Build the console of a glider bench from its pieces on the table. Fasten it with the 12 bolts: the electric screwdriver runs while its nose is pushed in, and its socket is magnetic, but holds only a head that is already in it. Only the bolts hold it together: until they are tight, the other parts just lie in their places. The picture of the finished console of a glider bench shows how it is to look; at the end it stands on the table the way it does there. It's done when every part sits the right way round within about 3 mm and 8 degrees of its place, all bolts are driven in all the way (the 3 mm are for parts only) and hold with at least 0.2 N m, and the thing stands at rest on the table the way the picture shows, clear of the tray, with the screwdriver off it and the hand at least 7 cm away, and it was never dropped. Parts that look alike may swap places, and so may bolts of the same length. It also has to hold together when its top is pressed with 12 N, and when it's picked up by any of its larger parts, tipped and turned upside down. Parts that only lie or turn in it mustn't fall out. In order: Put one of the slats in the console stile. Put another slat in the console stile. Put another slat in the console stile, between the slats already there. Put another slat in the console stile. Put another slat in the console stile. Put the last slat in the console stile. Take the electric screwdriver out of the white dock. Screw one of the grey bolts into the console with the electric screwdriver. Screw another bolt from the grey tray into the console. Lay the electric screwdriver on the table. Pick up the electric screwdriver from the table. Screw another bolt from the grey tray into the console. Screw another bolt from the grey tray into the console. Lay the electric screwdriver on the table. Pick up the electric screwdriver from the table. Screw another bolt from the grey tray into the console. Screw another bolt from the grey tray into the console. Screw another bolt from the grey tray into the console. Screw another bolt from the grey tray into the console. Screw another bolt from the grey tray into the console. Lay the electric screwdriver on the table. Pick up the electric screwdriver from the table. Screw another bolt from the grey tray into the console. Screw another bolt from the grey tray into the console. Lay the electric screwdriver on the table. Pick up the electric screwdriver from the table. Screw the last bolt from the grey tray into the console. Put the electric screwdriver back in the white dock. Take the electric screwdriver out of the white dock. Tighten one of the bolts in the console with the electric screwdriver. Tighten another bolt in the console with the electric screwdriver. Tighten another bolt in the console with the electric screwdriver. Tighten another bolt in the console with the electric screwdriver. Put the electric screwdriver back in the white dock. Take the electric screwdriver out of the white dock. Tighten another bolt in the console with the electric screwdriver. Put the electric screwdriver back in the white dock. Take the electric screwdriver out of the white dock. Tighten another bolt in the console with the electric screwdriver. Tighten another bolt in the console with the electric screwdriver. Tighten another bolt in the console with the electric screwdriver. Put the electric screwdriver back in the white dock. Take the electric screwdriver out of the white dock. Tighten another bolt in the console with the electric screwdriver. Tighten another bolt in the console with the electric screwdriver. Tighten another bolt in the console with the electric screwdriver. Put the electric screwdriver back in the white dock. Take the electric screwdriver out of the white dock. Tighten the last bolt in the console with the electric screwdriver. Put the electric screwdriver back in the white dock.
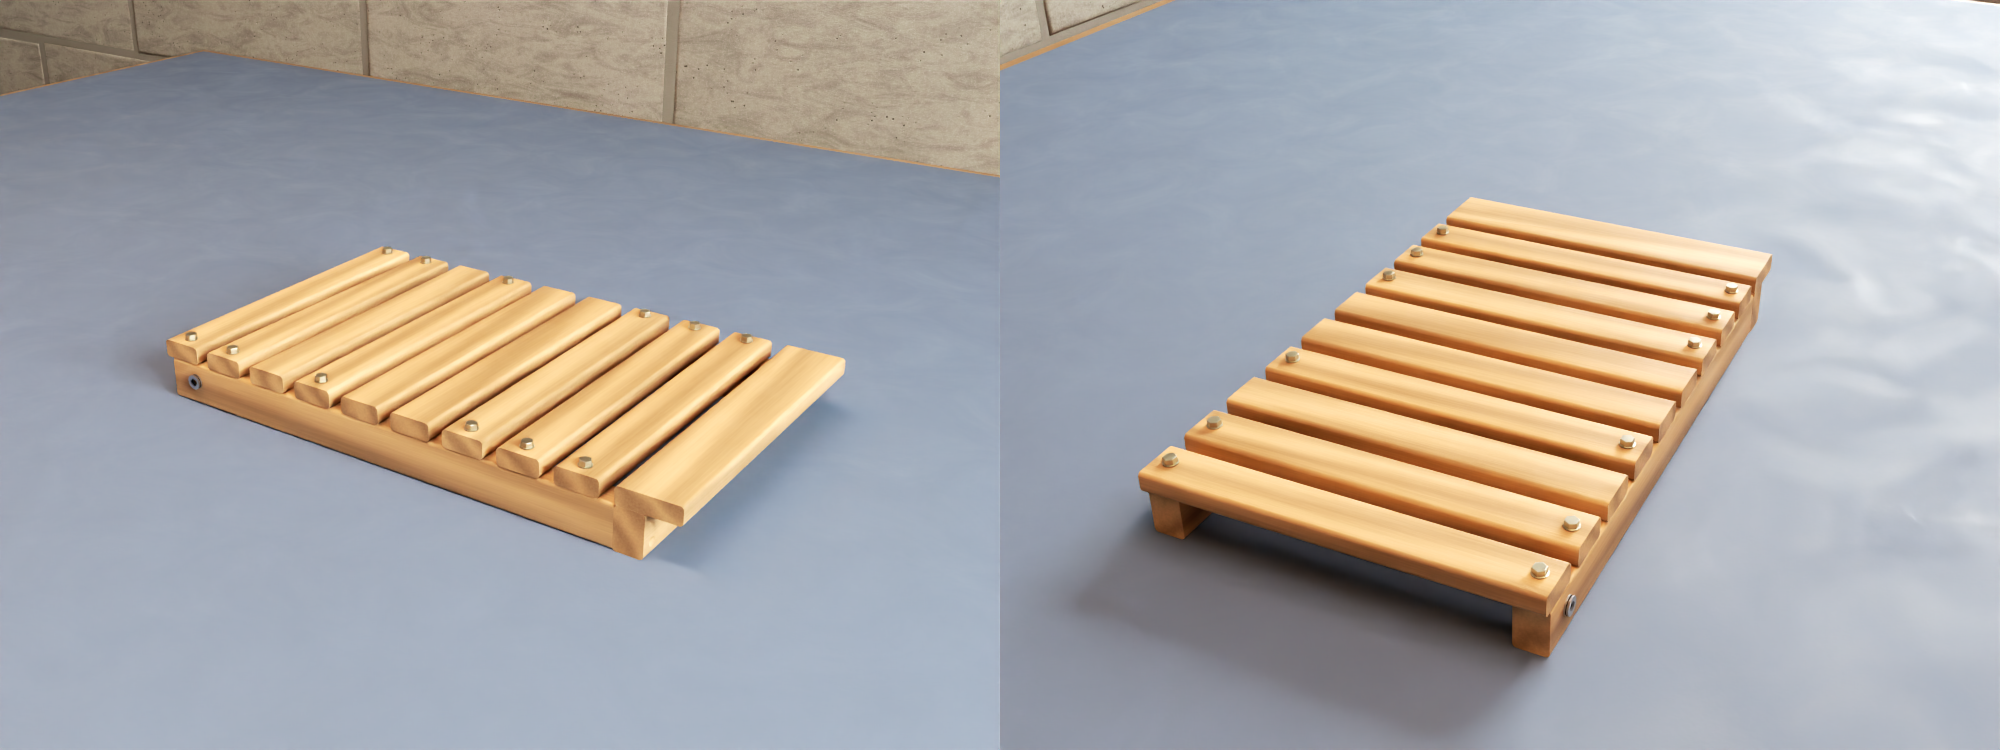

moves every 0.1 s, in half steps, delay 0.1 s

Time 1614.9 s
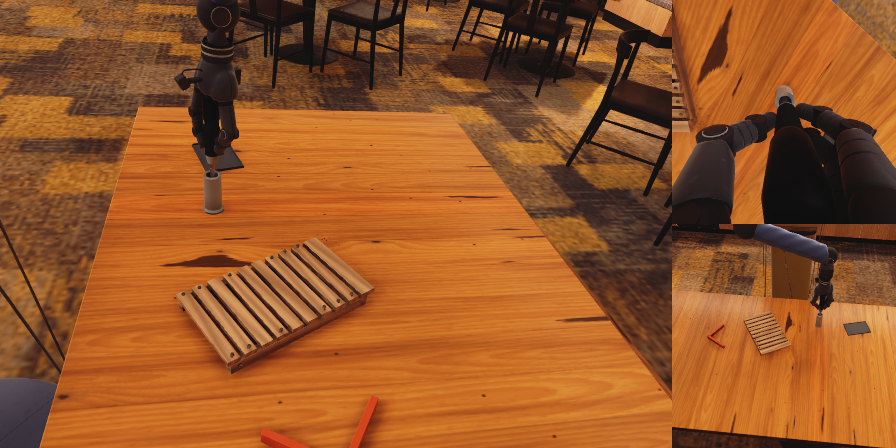C536 R452636503495600499438497578015t500481675i515523678m485513675e482507409

R498522501
R497518499t500514494i500485495m500494497
Rt500505498i500495498m500498499
Rt500499500i500501500m500501500
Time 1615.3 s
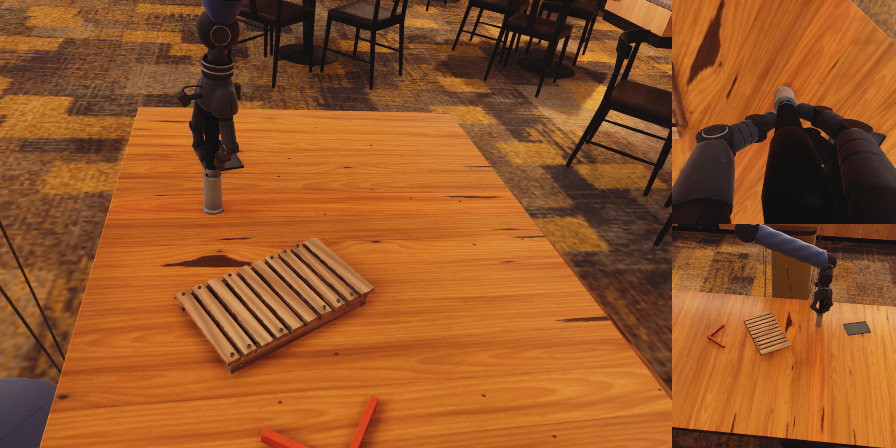C536 R452644503495600499438497578015t500481675i515523678m485513675e481512409

Rt500498500i500502500m500502500
Rt500497500i500503500m500503500
Rt500496500i500503500m500504500
R498498501t500493500i500504499m500510501
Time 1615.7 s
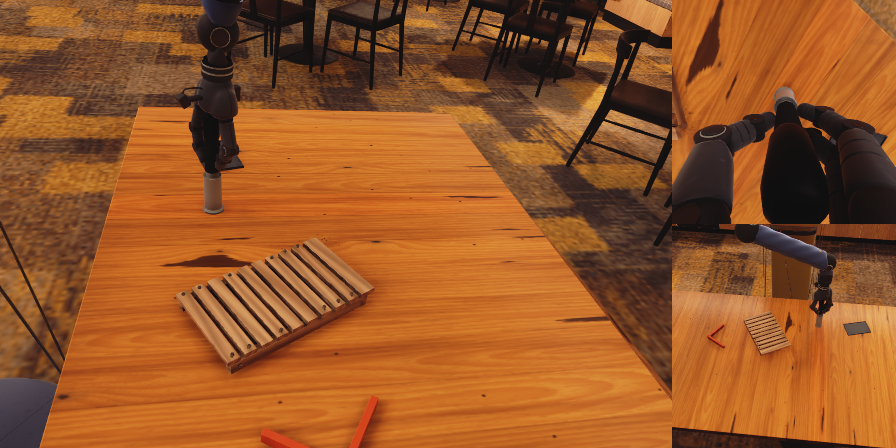C536 R452644503495600500438497578021t500478675i515527679m485516675e481511409

Rt500494501i500502500m500510502
Rm500509502
Rt500498501i500499500
Rt500495501i500503500m500507501
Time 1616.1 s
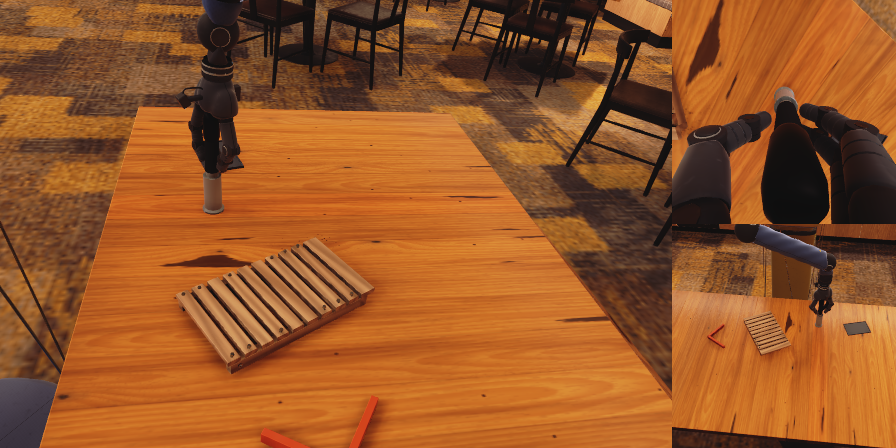C536 R452644503495600500438497578033t500472676i515529678m485525677e481512409

Rt500486501i500512500m500514501
Rt500483500i500516499m500517500
Ri500513500m500514500
hold
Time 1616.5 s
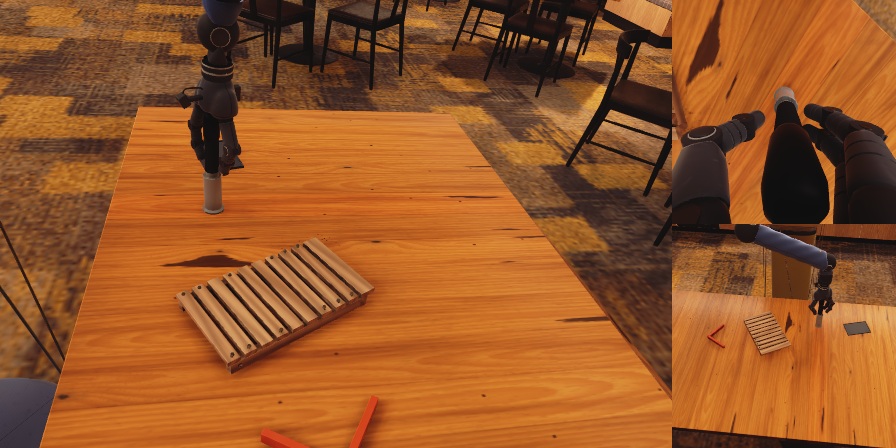C536 R452644503495600500438497578061t500457677i515541678m485541678e481512409

Ri500503500
hold
hold
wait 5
R494492501499500498500
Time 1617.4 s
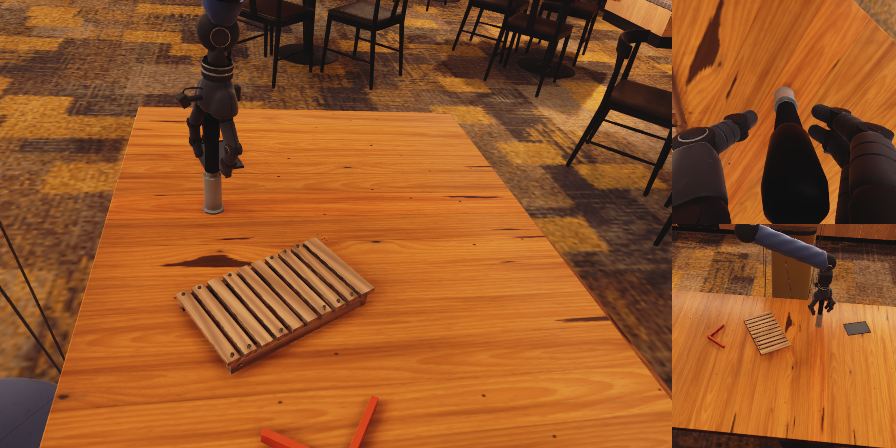C536 R452644503495600500438497578070t500453676i515546678m485545678e481512409

R491482499500500496500
R489478500501500493500
R489478500501500493500
R492484501
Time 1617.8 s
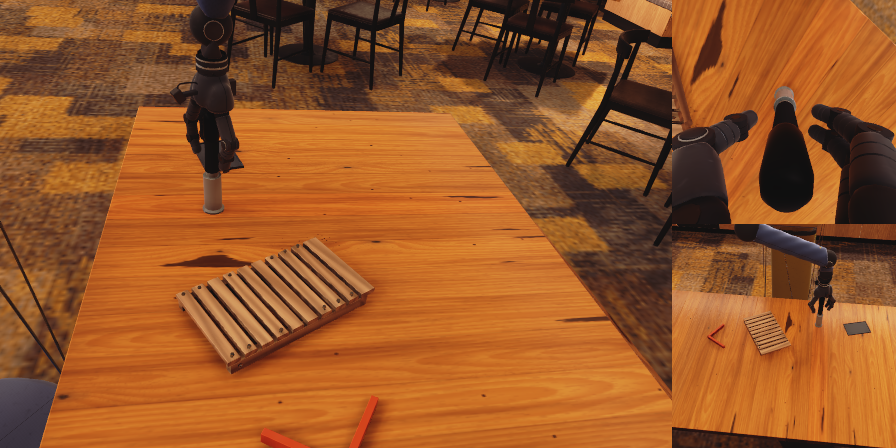C536 R450640503499600501438499578070t500453676i515546678m485545678e481509410

hold
hold
R498498501
hold
hold
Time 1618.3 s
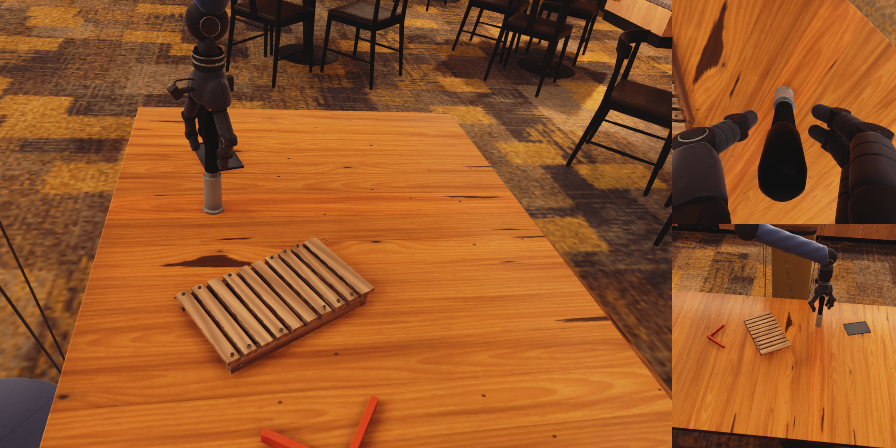C536 R450639503499600500438499578070t500453676i515546678m485545678e481508410

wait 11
Rt500503500i500498500m500498500
R500506500t500510500i500489500m500489500
R502518499498500501500t500504500i500497500m500497500
R502522499497500503500t500511498i500491499m500491499
R503520501t500517496i500487497m500487497
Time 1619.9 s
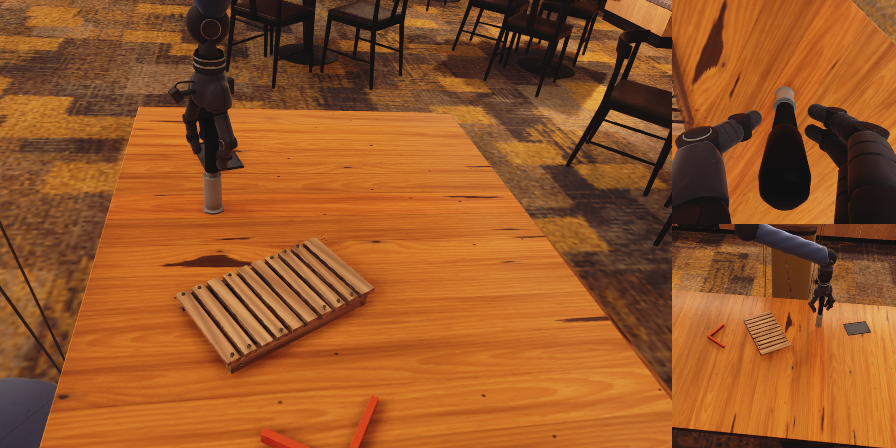C536 R451642502499600500438499578058t500460677i515540678m485540678e481511410

R500516500t500519495i500485497m500485497e499508503
R497514499t500518495i500484497m500484497
R498510501t500513497i500488498m500488498
R498514501t500512497i500488498m500488498
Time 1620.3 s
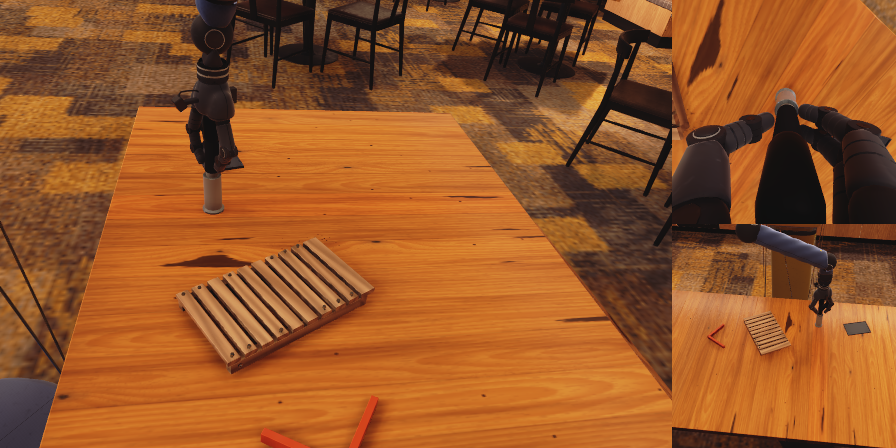C536 R451645502498600499438499578022t500479672i515524675m485523675e481512410

Rt500509499i500491499m500493500
Rt500508499
Rt500512496i500488497m500491498
Rt500513496i500487497
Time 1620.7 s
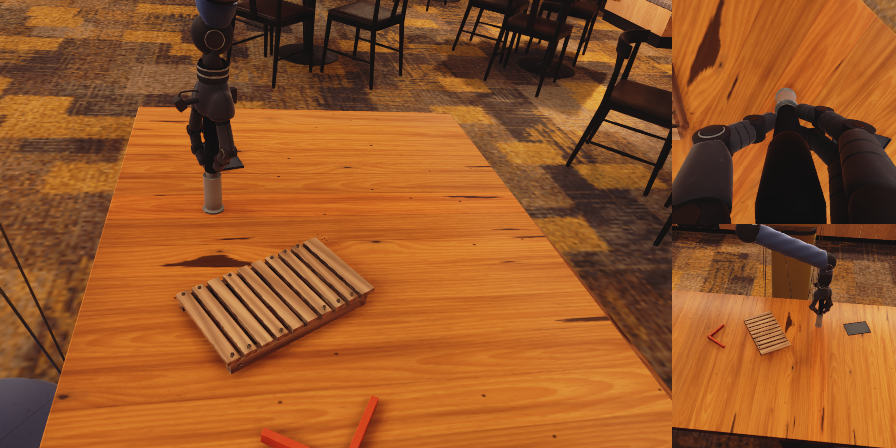C536 R452645502498600499438499578018t500481673i515523676m485519676e481512410

Rt500515495i500485496m500489497
R496514502
Ri500485496
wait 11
R496512502
R496508502
R496500502
R496490502
R496480502t500517494i500484495m500488496
R496466502i500483494m500487495
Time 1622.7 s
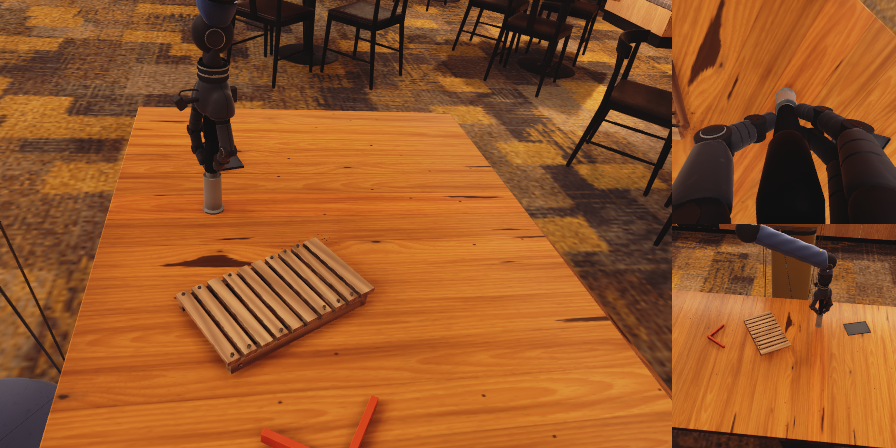C536 R451644502498600499438499578018t500481674i515523677m485519676e481511410

R496458502
R498458501t500517493i500482494m500486495
R498464501
R496474502e503482501
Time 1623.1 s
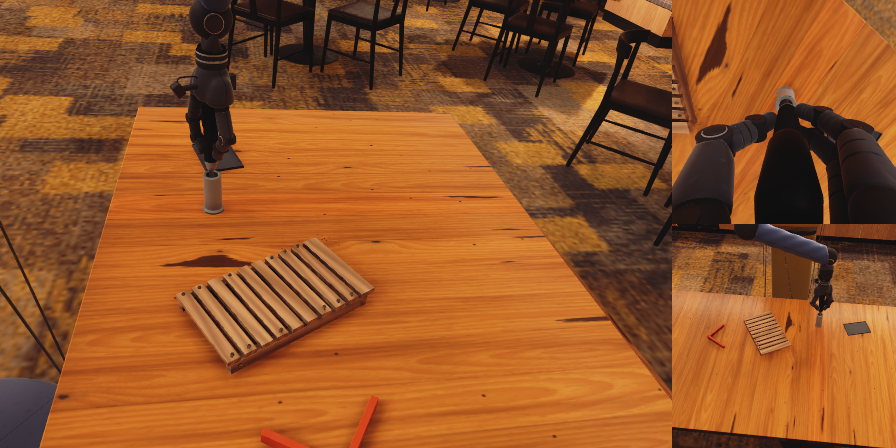C536 R451636502498600499438499578017t500481674i515523677m485519677e482506409

R496482502
Rm500487495
R499494503
hold
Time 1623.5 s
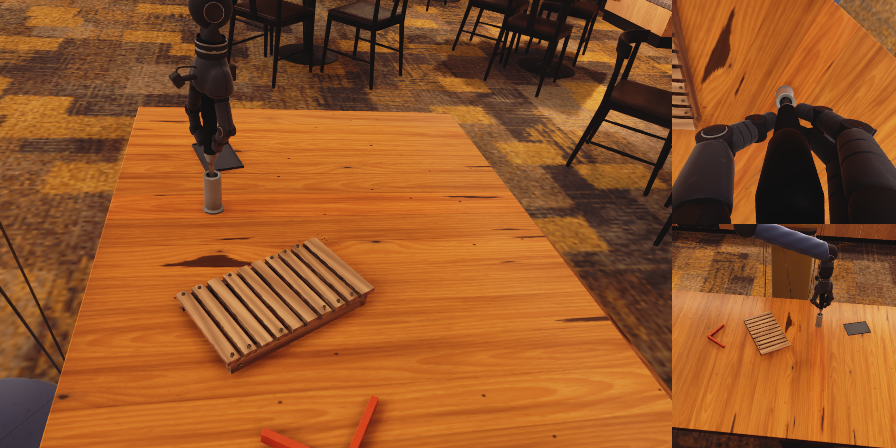C536 R451633502498600499438499578017t500481674i515523677m485519677e482504409

hold
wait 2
R498484501
R498464501
R498440501
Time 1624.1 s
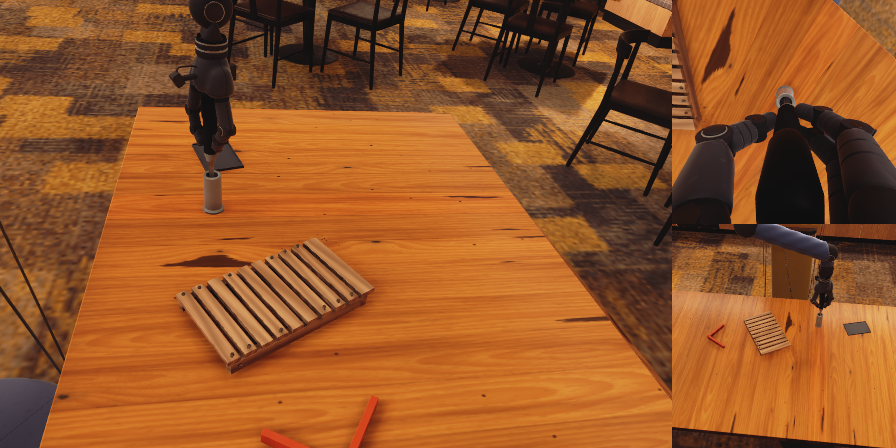C536 R451631502498600499438499578017t500481674i515523677m485519677e483502409

R498422501
R513426486
R536446461e512458451
R556472442
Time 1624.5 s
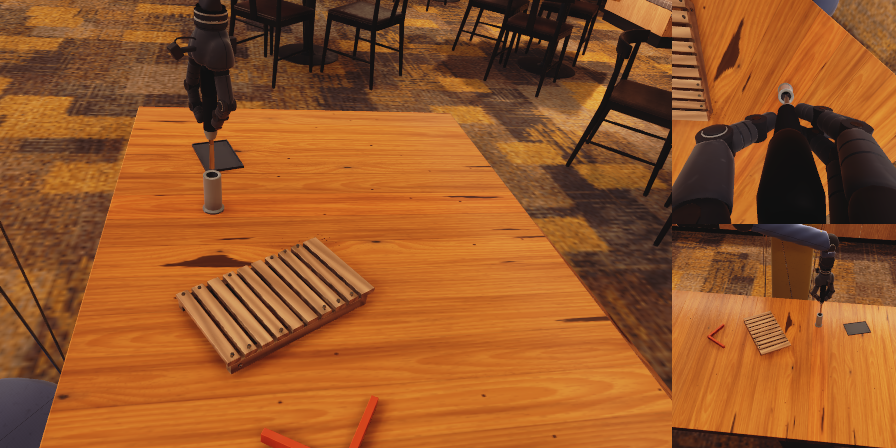C536 R453618501498600499437499578017t500481674i515523677m485519677e484495405

R566494431
R566508426
R569504427500498500500e510494422
R567508428
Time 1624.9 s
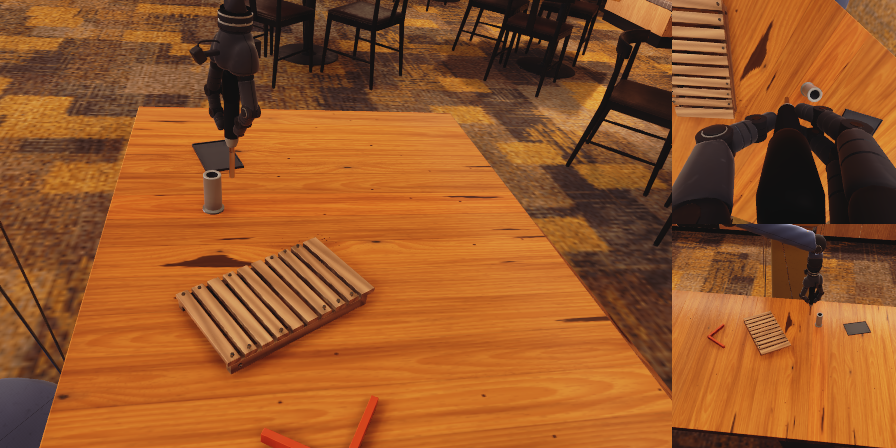C536 R466616486498600499438499578017t500481674i515523677m485518677e487491389

R565512429503500501500
R563522428506500504500
R566522426509500505500e498516399
R563532428513500510500
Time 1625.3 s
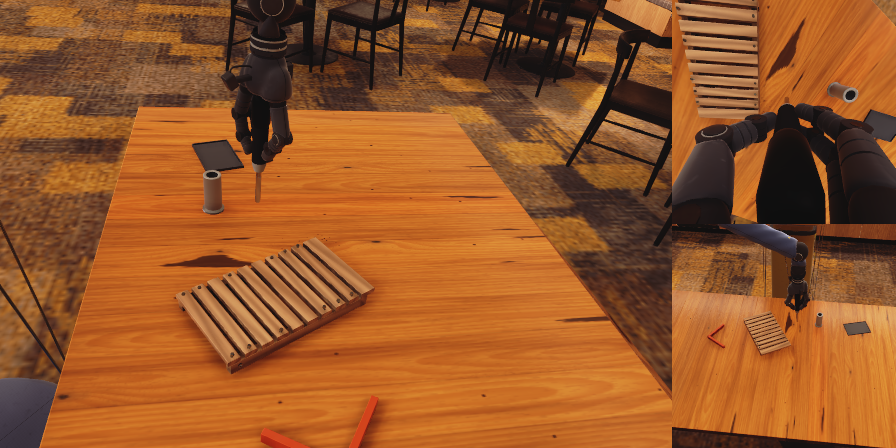C536 R483621468495600503437495577017t500481674i515523677m485518677e488492364

R562538430518500512500
R559540434518502512500e485538398
R550540439518502512500
R538532456515500509500
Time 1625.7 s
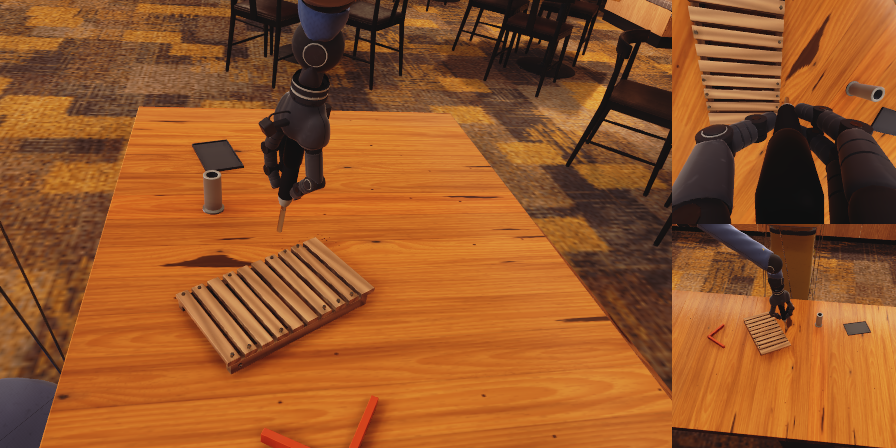C536 R497630453487598515438480576017t500481674i515523677m485518677e485501343

R525520472510500504500t500518492
R512512486505500502500
R502502495
hold
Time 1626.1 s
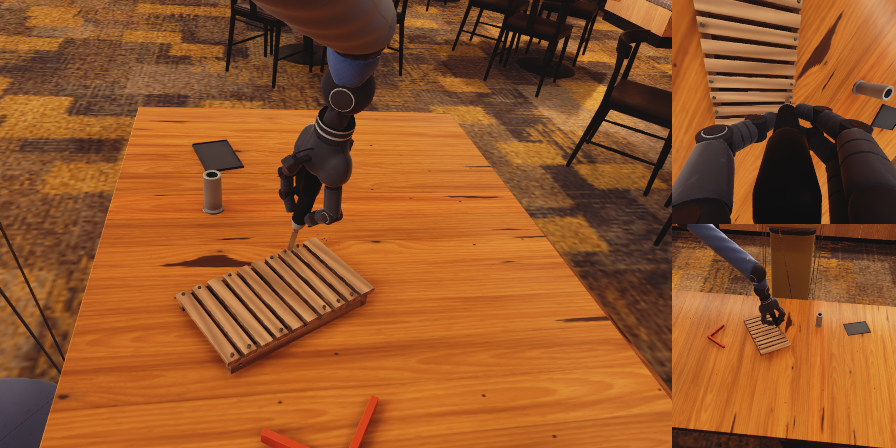C536 R502635447483596522439472574017t500481675i515523677m485518677e483504337

hold
hold
hold
Rm500488496
hold
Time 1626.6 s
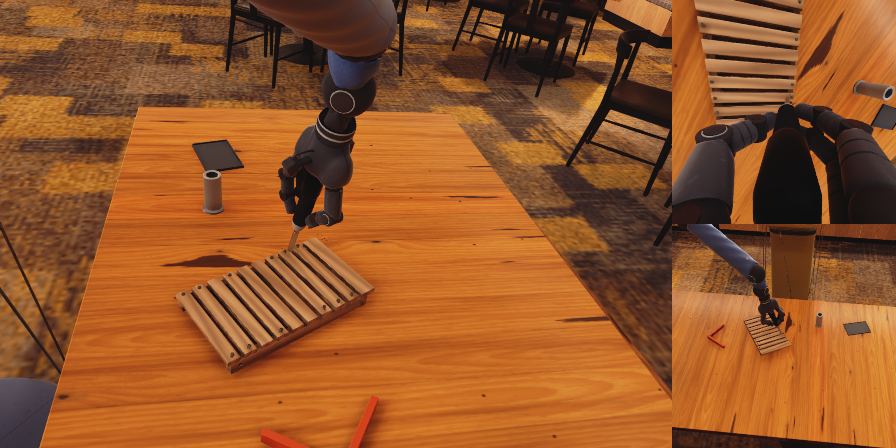C536 R502635447483596522439472574017t500481675i515523677m485518677e483504336

hold
hold
hold
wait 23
R496498506498500501500
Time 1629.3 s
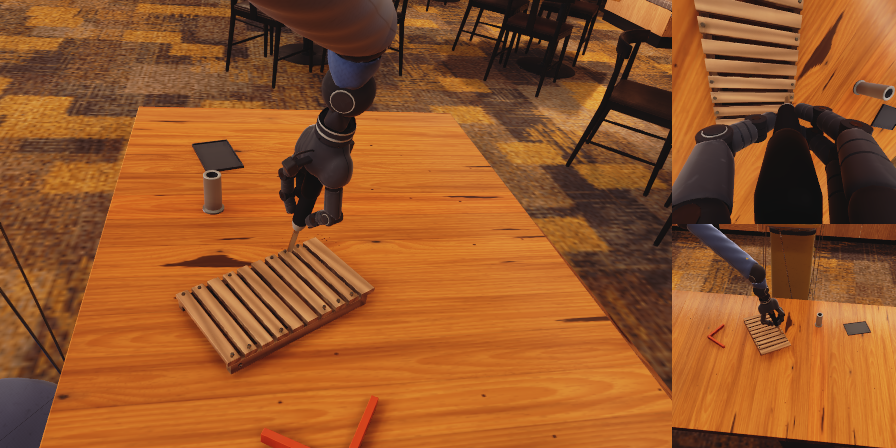C536 R502635447483596522439472574017t500481675i515523677m485518677e483504337

R493502514496500502500
R490502517496500502500
R492502517496500500500
R496500510e504498520
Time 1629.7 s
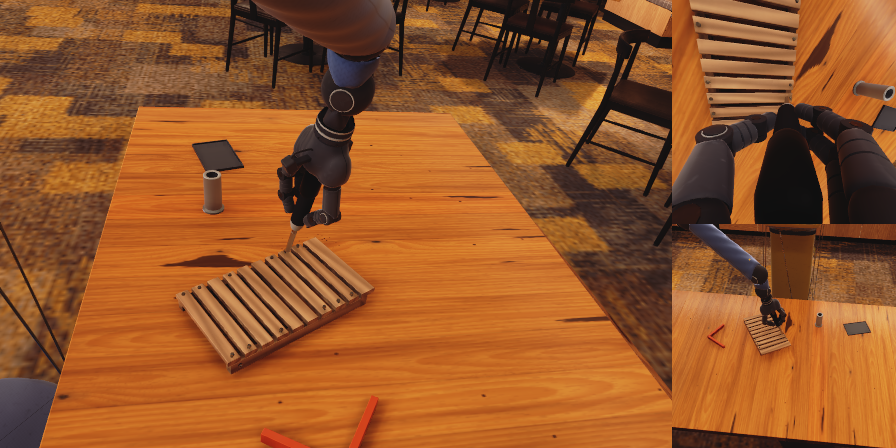C536 R501636449482596520440473575017t500481675i515523677m485518677e484505340

hold
R498494501
hold
hold
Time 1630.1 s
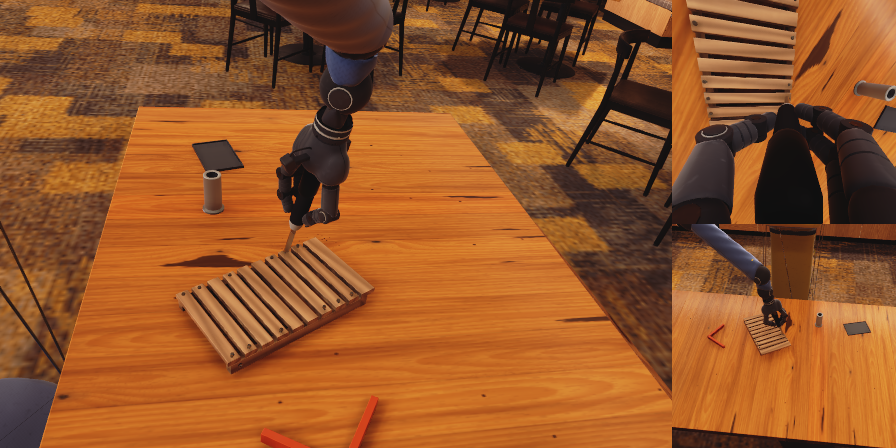C536 R501637450482597519440474575017t500481675i515523677m485518677e484504342

hold
hold
R497498503
R497502503
R496504502
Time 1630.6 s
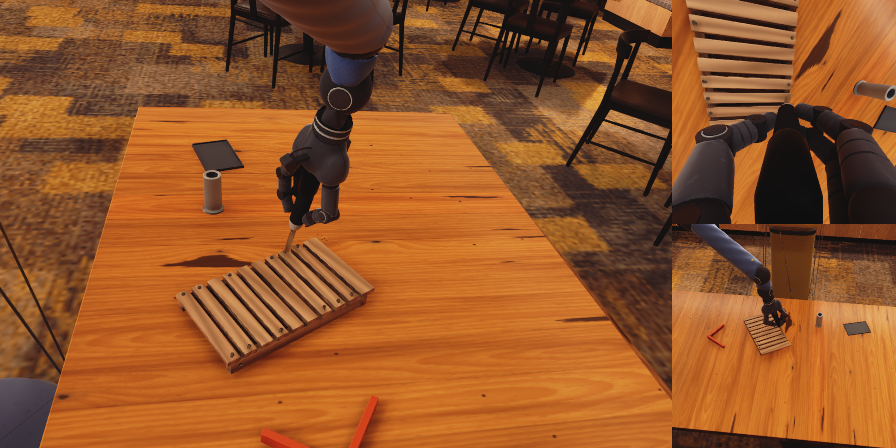C536 R501637450482597519439474575017t500481675i515523677m485518677e484504342

R496502502
R495498504
R494500507m500489496
R492500508
